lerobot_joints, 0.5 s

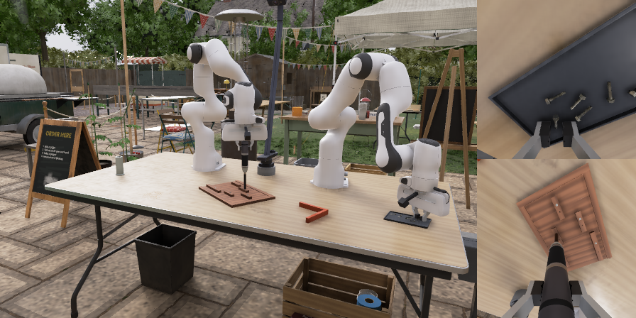R joints 26 4 26 134 -1 43 20, 372 46 214, 0 1 -100, 55 -84 -1, 30. L joints -54 31 2 131 -2 18 89, 377 770 17, 0 0 -100, -64 -76 0, 14. Camera 1811 738 511, -87 -44 -21, -45 89 0
{"right_j1.pos": 26.4, "right_j2.pos": 3.7, "right_j3.pos": 25.9, "right_j4.pos": 133.7, "right_j5.pos": -1.5, "right_j6.pos": 42.8, "right_j7.pos": 20.2, "right_grip.pos": 37, "left_j1.pos": -54.1, "left_j2.pos": 30.8, "left_j3.pos": 1.6, "left_j4.pos": 131.0, "left_j5.pos": -2.4, "left_j6.pos": 18.5, "left_j7.pos": 89.3, "left_grip.pos": 18}

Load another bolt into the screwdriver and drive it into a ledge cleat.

{"right_j1.pos": 26.4, "right_j2.pos": 3.9, "right_j3.pos": 25.9, "right_j4.pos": 134.1, "right_j5.pos": -1.8, "right_j6.pos": 42.2, "right_j7.pos": 20.4, "right_grip.pos": 0, "left_j1.pos": -54.1, "left_j2.pos": 30.9, "left_j3.pos": 1.5, "left_j4.pos": 130.9, "left_j5.pos": -2.4, "left_j6.pos": 18.4, "left_j7.pos": 89.3, "left_grip.pos": 0}
